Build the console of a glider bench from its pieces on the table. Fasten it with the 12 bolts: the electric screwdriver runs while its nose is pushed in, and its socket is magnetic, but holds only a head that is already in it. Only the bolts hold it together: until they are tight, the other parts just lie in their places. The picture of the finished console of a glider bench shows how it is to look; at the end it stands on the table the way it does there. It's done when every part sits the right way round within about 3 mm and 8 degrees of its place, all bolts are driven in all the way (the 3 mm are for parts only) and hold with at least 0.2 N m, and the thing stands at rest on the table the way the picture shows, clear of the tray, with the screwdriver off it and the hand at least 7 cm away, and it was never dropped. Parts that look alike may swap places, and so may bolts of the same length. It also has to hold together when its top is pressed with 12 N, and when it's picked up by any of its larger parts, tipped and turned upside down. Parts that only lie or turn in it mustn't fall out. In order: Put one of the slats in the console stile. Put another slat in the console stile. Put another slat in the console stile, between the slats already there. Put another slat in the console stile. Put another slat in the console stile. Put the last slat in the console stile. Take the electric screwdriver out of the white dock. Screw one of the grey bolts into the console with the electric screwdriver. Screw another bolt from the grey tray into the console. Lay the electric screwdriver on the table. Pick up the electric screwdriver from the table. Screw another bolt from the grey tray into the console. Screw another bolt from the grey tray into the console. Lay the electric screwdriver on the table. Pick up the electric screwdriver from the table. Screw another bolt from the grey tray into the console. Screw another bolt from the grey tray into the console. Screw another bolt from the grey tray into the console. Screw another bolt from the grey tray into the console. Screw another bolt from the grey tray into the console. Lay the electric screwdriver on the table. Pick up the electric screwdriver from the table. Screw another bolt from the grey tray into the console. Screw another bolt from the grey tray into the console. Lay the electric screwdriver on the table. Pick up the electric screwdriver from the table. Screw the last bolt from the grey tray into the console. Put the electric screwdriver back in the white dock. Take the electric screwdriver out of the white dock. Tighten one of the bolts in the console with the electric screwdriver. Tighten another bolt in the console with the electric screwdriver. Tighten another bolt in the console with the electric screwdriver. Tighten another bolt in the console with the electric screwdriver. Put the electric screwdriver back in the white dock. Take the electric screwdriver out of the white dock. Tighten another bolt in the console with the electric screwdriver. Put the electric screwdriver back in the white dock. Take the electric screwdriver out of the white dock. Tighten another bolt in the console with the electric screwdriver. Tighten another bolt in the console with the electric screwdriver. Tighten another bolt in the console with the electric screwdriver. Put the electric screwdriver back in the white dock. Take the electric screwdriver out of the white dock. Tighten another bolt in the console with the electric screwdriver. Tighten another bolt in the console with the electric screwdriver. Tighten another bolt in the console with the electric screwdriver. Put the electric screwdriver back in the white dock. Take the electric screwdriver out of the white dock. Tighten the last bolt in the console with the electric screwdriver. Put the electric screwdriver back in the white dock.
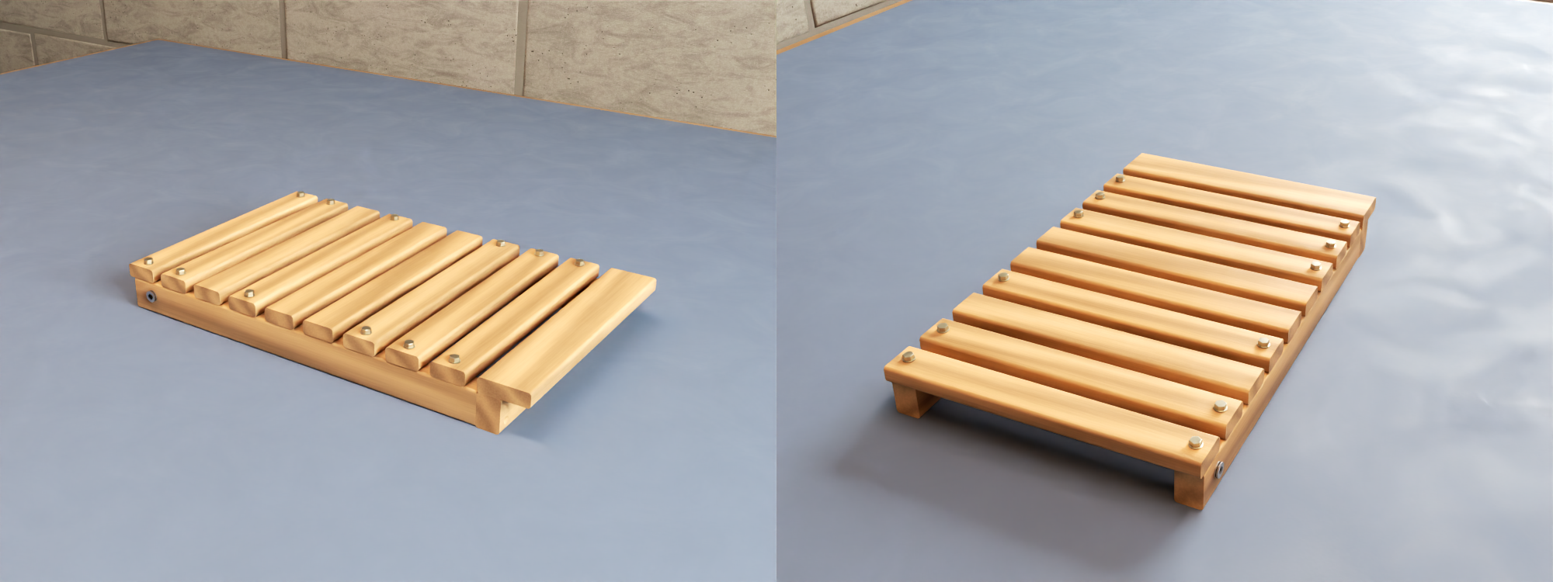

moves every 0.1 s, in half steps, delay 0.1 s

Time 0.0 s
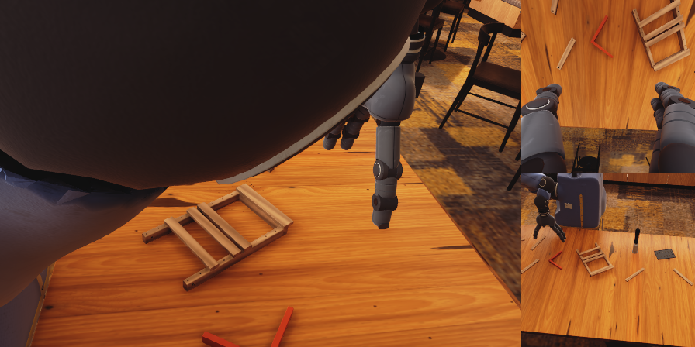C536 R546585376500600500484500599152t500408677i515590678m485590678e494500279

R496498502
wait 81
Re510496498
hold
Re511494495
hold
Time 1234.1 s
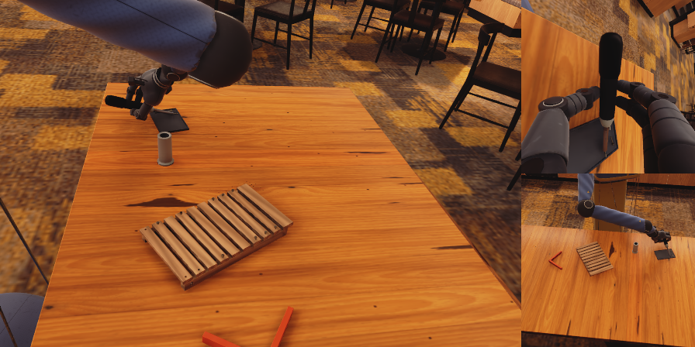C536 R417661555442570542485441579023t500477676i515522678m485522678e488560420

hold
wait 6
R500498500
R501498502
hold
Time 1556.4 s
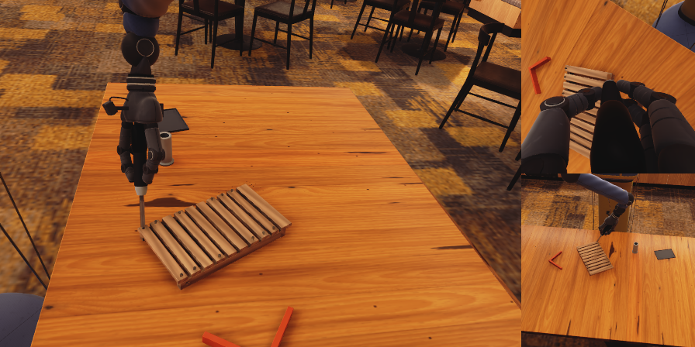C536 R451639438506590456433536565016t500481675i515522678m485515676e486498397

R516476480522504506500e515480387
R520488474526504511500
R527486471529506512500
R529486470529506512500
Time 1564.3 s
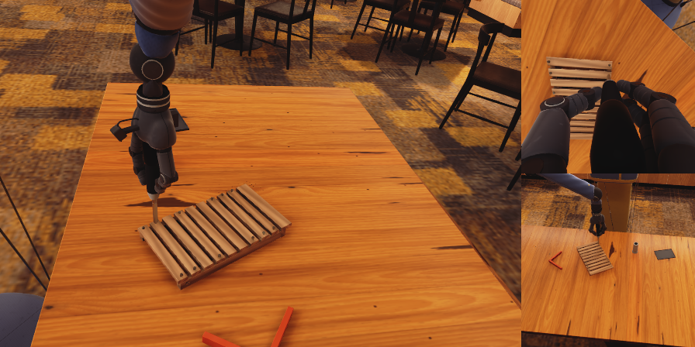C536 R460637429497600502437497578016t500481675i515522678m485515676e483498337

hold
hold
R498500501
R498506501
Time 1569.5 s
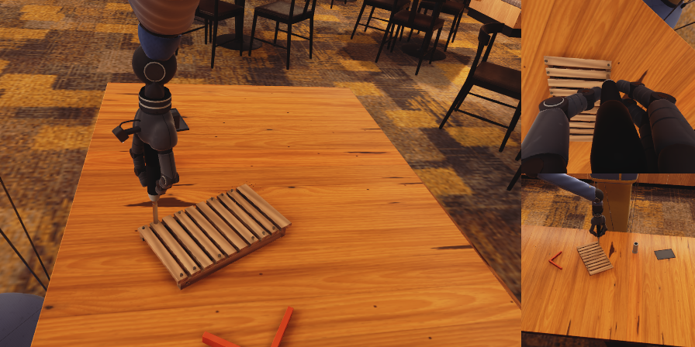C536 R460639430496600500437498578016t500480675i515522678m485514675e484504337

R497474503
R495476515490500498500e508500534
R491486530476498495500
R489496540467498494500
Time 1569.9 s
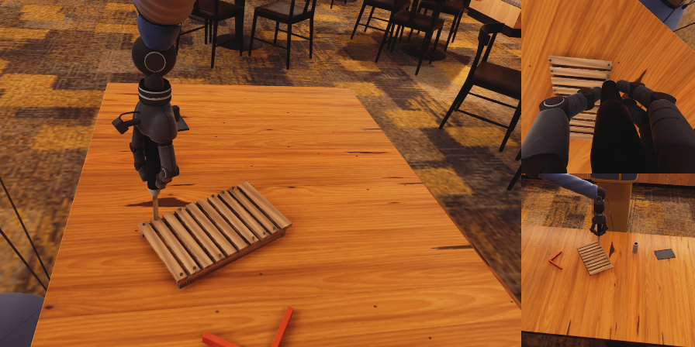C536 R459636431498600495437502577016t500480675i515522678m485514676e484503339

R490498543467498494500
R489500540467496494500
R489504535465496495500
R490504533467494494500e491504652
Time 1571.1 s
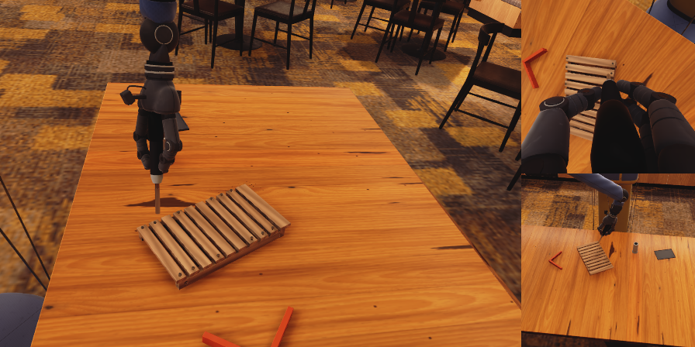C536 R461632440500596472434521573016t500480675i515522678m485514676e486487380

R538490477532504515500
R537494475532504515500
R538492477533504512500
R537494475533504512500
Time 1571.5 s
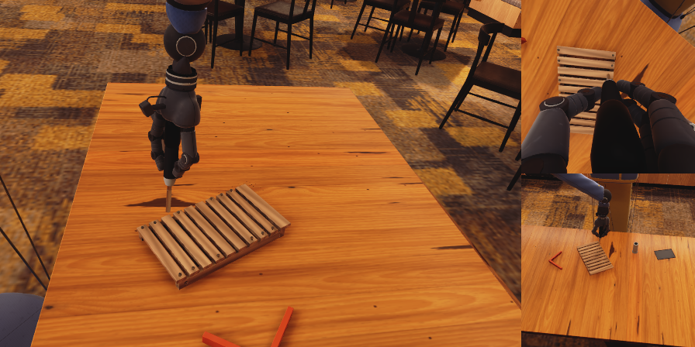C536 R469632435490599492435500576016t500480675i515522678m485514676e486488355

R537498475533504512500e469544355
R536502478531502513500
R532504482526502511500
R521506489520502507500
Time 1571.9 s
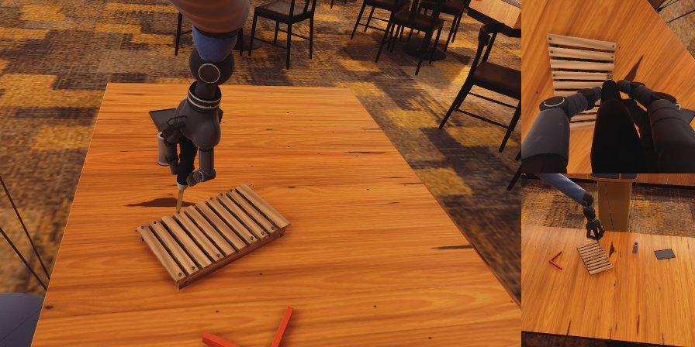C536 R477632431481597515438476575016t500480675i515522678m485514676e480495326

R511502495
R502500499504502500500
R498496501
R497496499500500500500
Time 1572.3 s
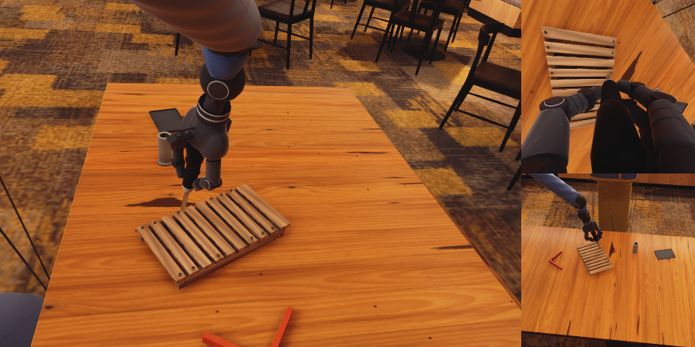C536 R479633430480595522440470574016t500480675i515522678m485514676e477499317

hold
hold
hold
hold
hold
hold
Rm500490496
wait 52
R496498502
R494504496502502499500
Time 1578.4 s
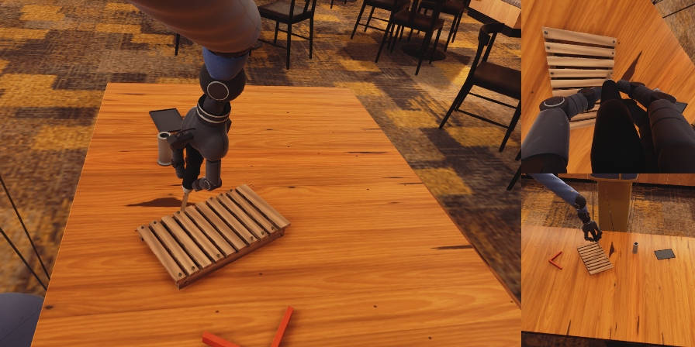C536 R479633429479595522439470574015t500480675i515522678m485514676e477499317

R493506494
R496502495502502499500
hold
Rm500490495
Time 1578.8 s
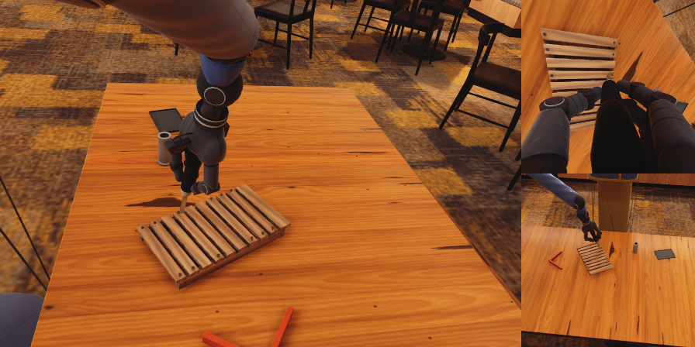C536 R479635428480595524440469574015t500480675i515522678m485514676e476501315

hold
hold
hold
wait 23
R494498507
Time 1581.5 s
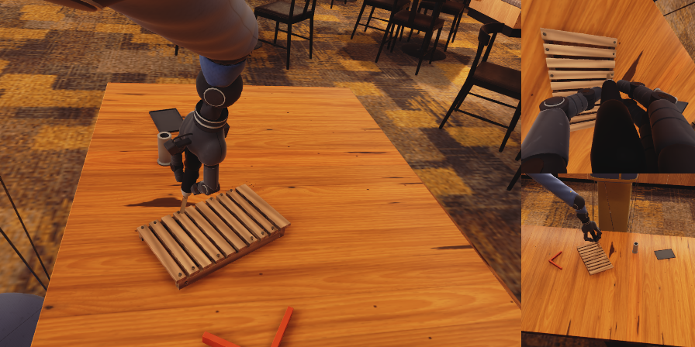C536 R479635428480595524440469574015t500480675i515522678m485514675e476501314

R492502512498500501500
R491504515
R491504515
hold
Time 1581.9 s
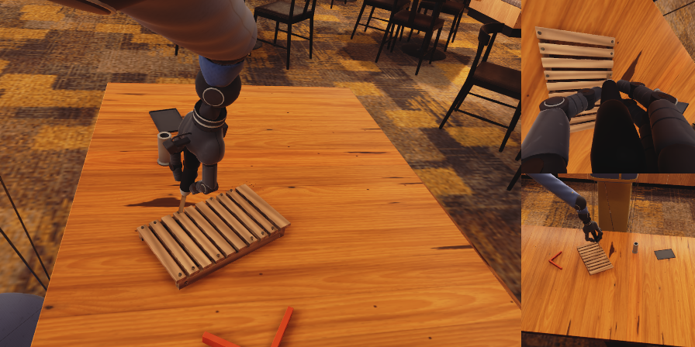C536 R477637431480595523441469574015t500480675i515522678m485514675e477502317

R495498504
hold
hold
R498494501
hold
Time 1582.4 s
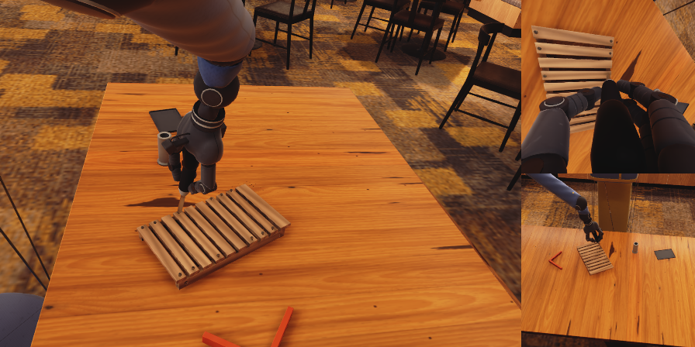C536 R477637431480595523441469574015t500480675i515522678m485514675e477503318

R498496501
R498500501
R498502501
R497502503
R497502503
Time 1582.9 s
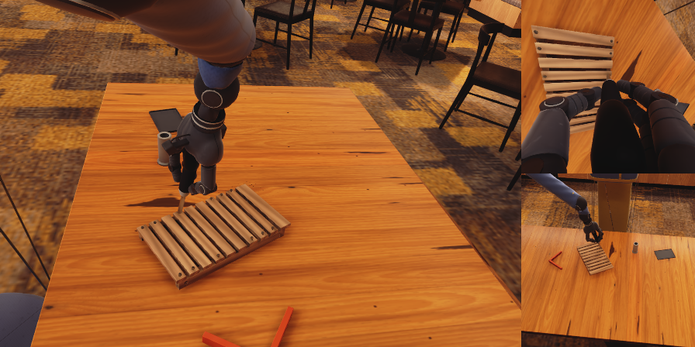C536 R477638431480595523441469574015t500480675i515522678m485514675e477503318

R495498504
R493496505
R492496506
R493496505
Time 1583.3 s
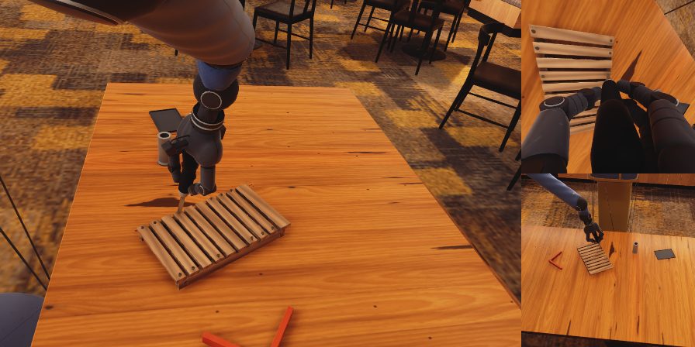C536 R477638432480595523441469574015t500480675i515522678m485514675e477504318

R495496504m500490496
R492496508495500498500
R482492519482500488500
R474490531474498480500e534468601
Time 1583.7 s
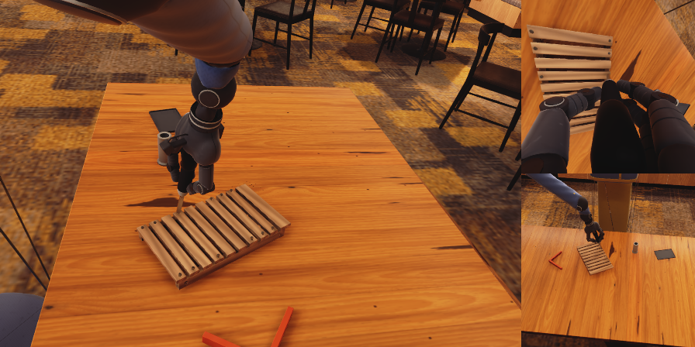C536 R476638433481596522440471575015t500480675i515522678m485514675e478504320

R470492537471498478500
R474496531474500480500
R487498514485500489500
hold
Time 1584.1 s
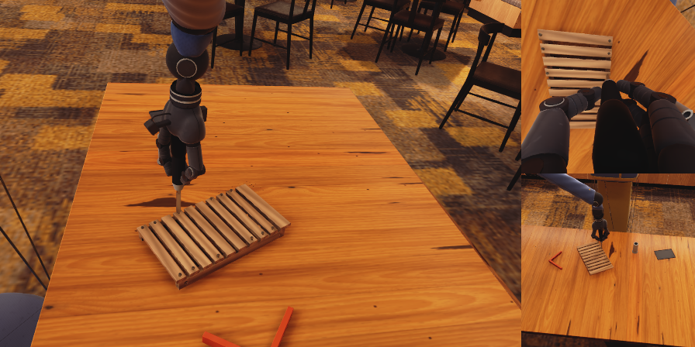C536 R471637439496600502437496578015t500480675i515522678m485514675e485497345

hold
hold
hold
hold
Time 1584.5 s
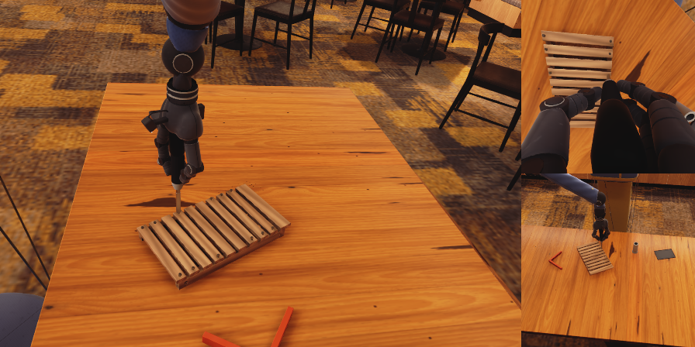C536 R471637438496600502437496578015t500481675i515523678m485514675e485497344

hold
hold
R498502501
R498508501
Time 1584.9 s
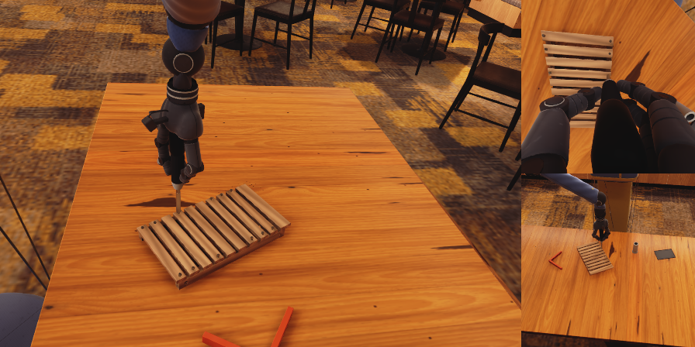C536 R471637439496600502437496578015t500480675i515523678m485514675e485497345

R498514501
R498514501
R498514501
R497516499
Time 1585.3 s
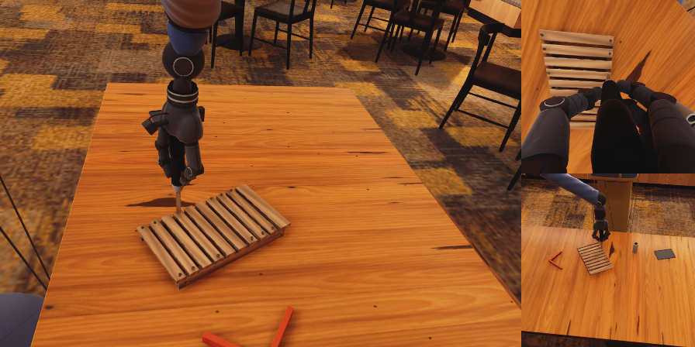C536 R471638439496600502437496578015t500481675i515523678m485514675e485498345

R496518500m500492497
R496520500
R497522499
R497522499
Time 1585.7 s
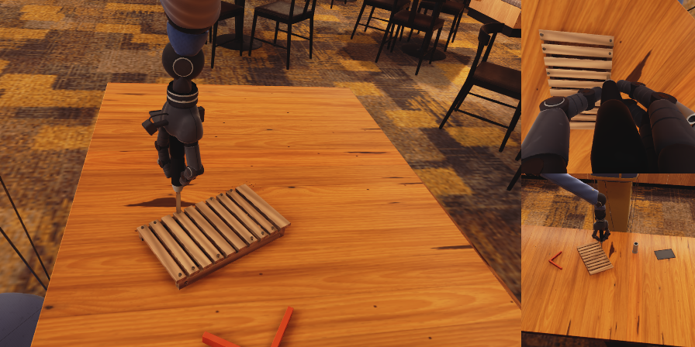C536 R471639439496600502437496578015t500481675i515523678m485514675e485499345

hold
R496524500
hold
R496522500
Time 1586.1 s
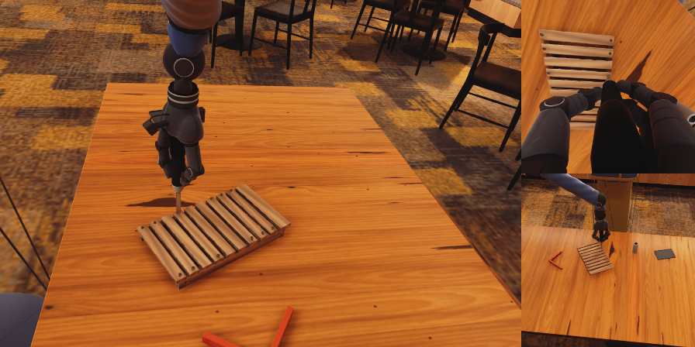C536 R471639439496600501437496578015t500481675i515523677m485514675e485499345

hold
hold
R496522500
R496524500
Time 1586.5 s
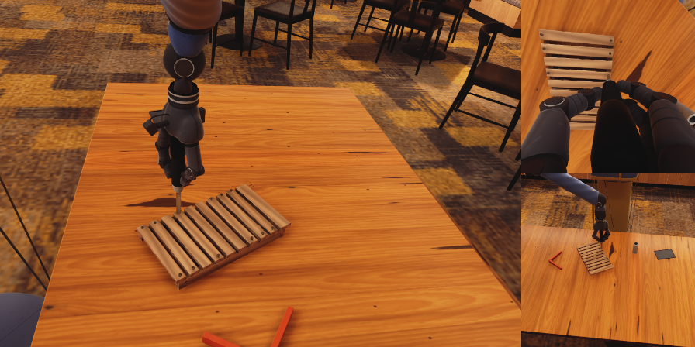C536 R471639439496600501437496578015t500481675i515523677m485514675e485499346

hold
hold
hold
hold
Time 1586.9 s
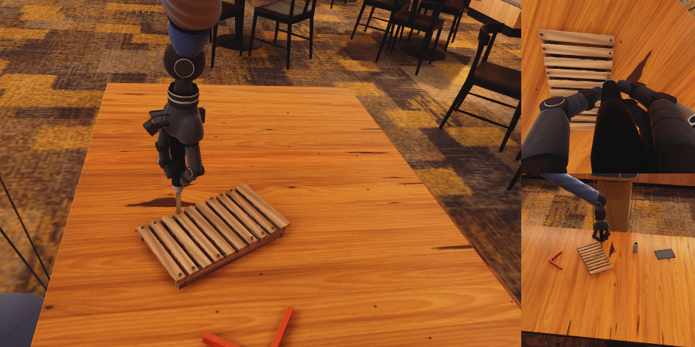C536 R471639439496600501437497578015t500481675i515523677m485514675e485499346

Rm500491497
hold
Ri500481494
hold
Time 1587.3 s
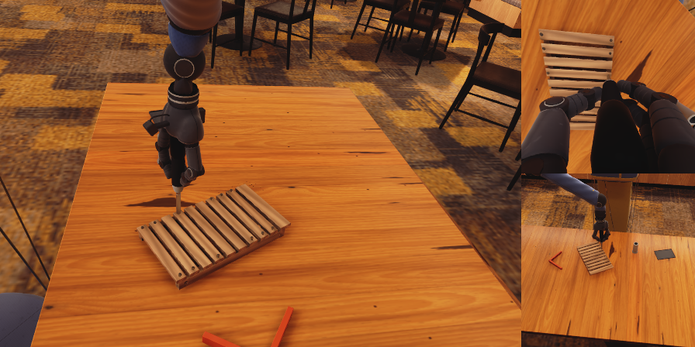C536 R471639439496600501437497578015t500481675i515523677m485514675e486499346

hold
hold
hold
hold
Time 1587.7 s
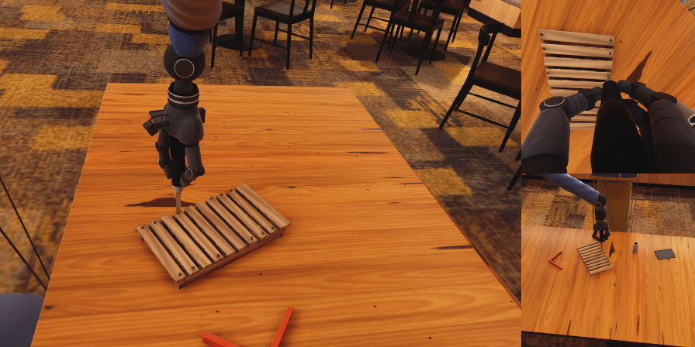C536 R471639439496600501437497578015t500481675i515523677m485514675e485499346

hold
Re463722414
hold
R499524492
R499516492e479582461
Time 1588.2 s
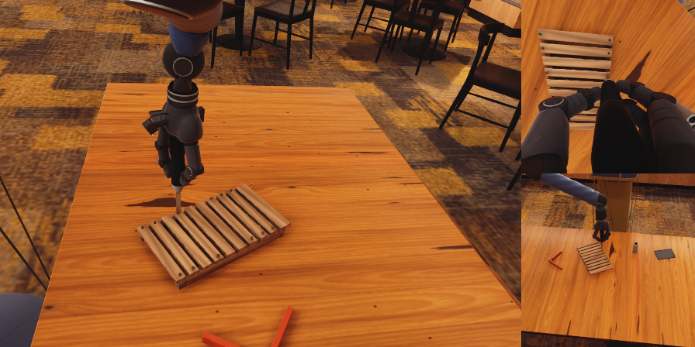C536 R471639439496600501437497578015t500480675i515522677m485513675e482522337

R496500495e499490492
R493494509492500497500e515460541
R491494525476498495500
R492498536467498494500
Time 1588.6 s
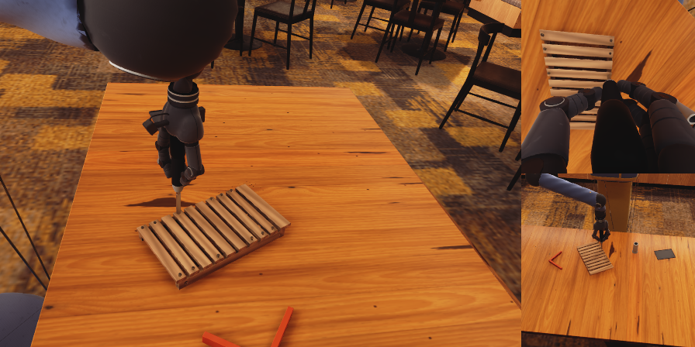C536 R471638440497600498437500578015t500481675i515523678m485514675e485518346

R490504539465498493500
R490508537467496494500e511474654
R490508533469496494500e503452660
R489508531470496495500e493448662
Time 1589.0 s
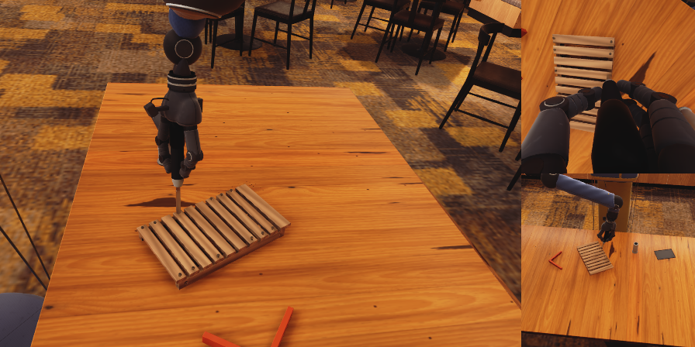C536 R470639446501597477436518575015t500481675i515523678m485514675e487514370

R490508528472496497500e485458648
R492504521479496496500e482472612
R496494510488498498500e488470564
R499482494503502501500e499452509
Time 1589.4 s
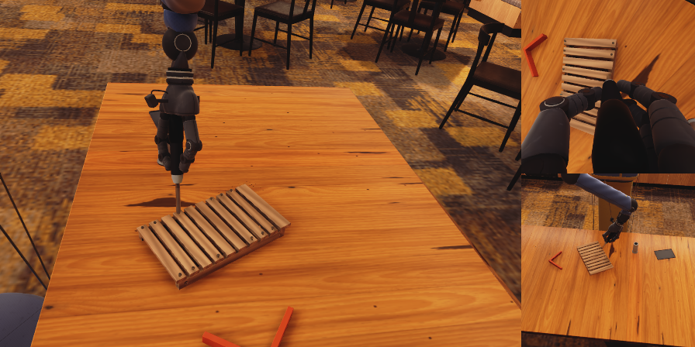C536 R468640452505590458435535567015t500481675i515523678m485514675e484502403

R505470487512502503500
R522470484520502507500
R531486487524504510500
R545486488529504512500
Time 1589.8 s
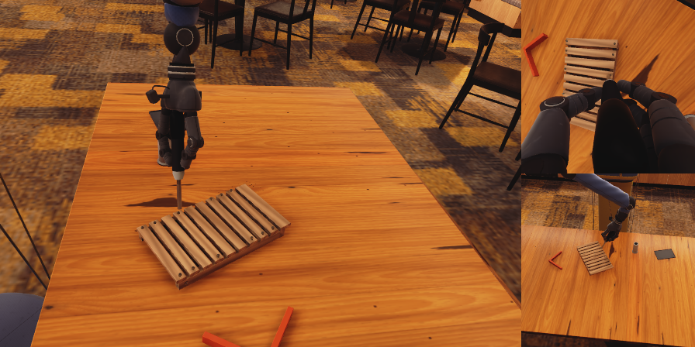C536 R471636450502594467435526571015t500481675i515523678m485514675e487495388

R547486489531504513500
R549488483531504513500
R548490484533504512500
R548492484533504512500
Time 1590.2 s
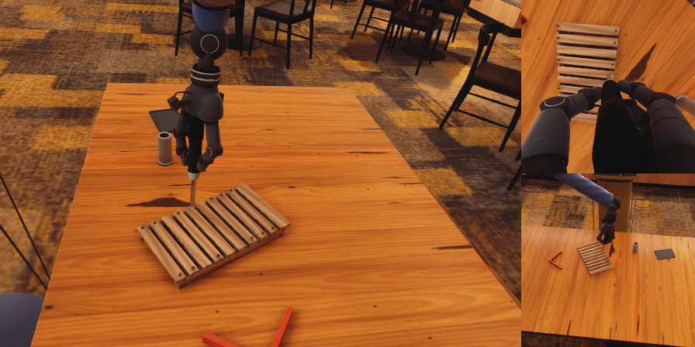C536 R482635447492599489435503576015t500481675i515523678m485514675e487496360

R548494484533504512500
R549498483533504512500
R546502485531504513500
R535504490524504510500
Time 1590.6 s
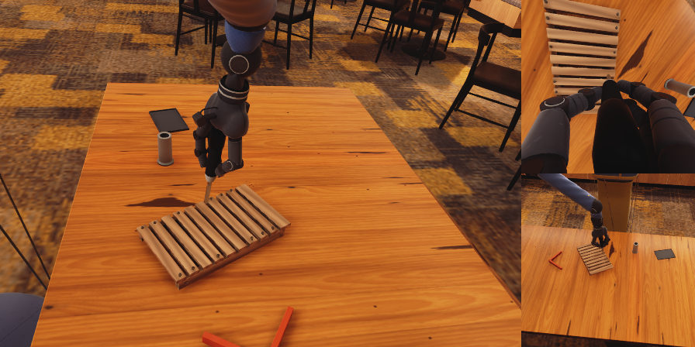C536 R493635444483598513438479576015t500481675i515523678m485514675e484502337

R521504493515502505500
R506500499
R501496502503502501500
hold
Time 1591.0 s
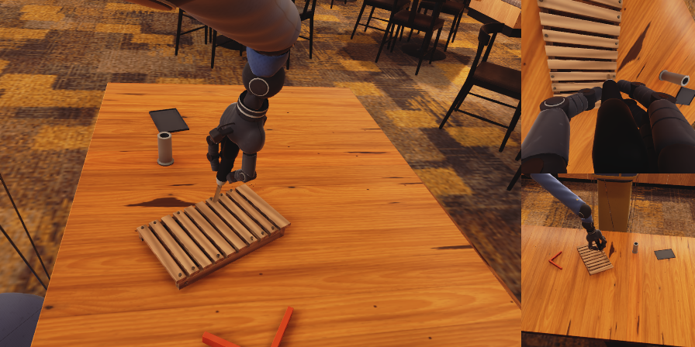C536 R497636442479595522440470574015t500481675i515523678m485514675e482505332

R498496501502500499500
hold
hold
hold
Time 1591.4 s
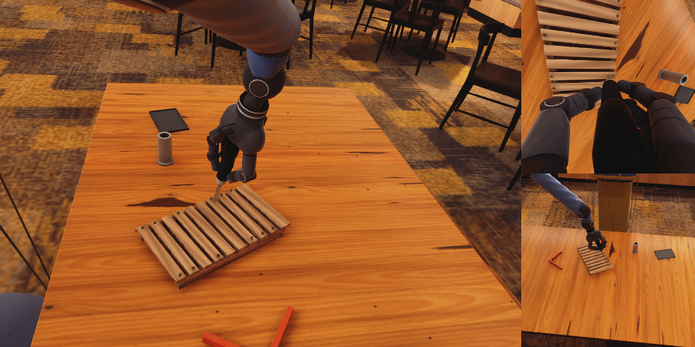C536 R497636442479595523441469574015t500481675i515523678m485514675e482505330

hold
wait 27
R496496502498500501500
R493496509
R491496515498500501500
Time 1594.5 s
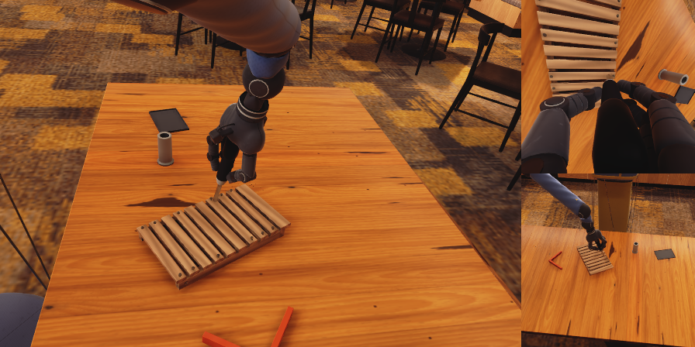C536 R497636442479595523441469574015t500481675i515523678m485514675e482505331

R489496515
R490496513
hold
R497496503
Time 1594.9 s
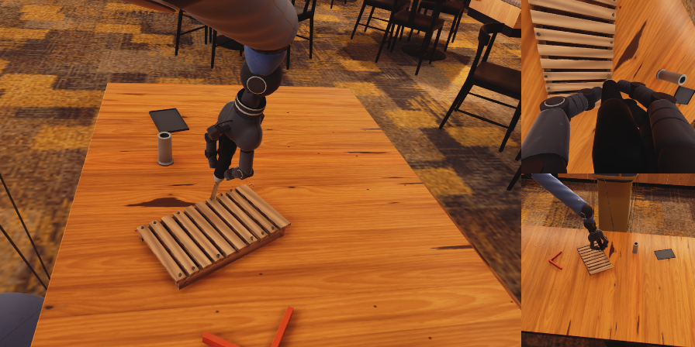C536 R495636446479595522441469575015t500481675i515523678m485514675e483506334

hold
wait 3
R498498501
R498502501
R498502501
